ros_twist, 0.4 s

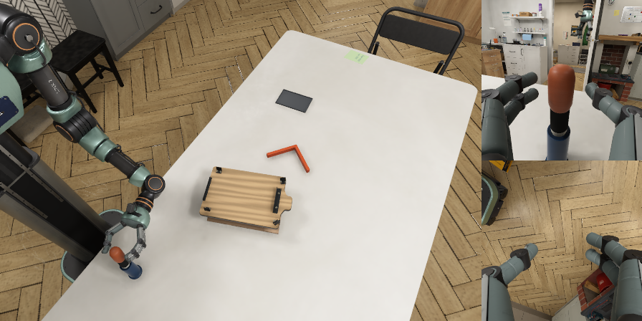R 408 -657 266, 2 -4 -100, 63 -77 5, 62, tips 0 -40 145, 12 39 147, -12 39 146. L 404 -16 174, 23 -97 5, -97 -23 0, 61, tips 0 39 146, 12 -38 146, -12 -38 147. Base. Camera 909 -64 1088, -32 46 -83, 86 51 -5

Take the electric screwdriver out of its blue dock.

right_twist: {linear: {x: 0.000, y: 0.000, z: 0.000}, angular: {x: 0.00, y: 0.00, z: 0.00}}
right_gripper: {position: 0.062}
right_thumb: {thumb_x: 0.000, thumb_y: 0.000, thumb_z: 0.000}
right_index: {index_x: 0.000, index_y: 0.000, index_z: 0.000}
right_middle: {middle_x: 0.000, middle_y: 0.000, middle_z: 0.000}
left_twist: {linear: {x: 0.000, y: 0.000, z: 0.000}, angular: {x: 0.00, y: 0.00, z: 0.00}}
left_gripper: {position: 0.045}
left_thumb: {thumb_x: 0.000, thumb_y: -0.016, thumb_z: 0.000}
left_index: {index_x: 0.000, index_y: 0.016, index_z: 0.000}
left_middle: {middle_x: 0.000, middle_y: 0.016, middle_z: 0.000}
cmd_vel: {linear: {x: 0.000, y: 0.000}, angular: {z: 0.000}}
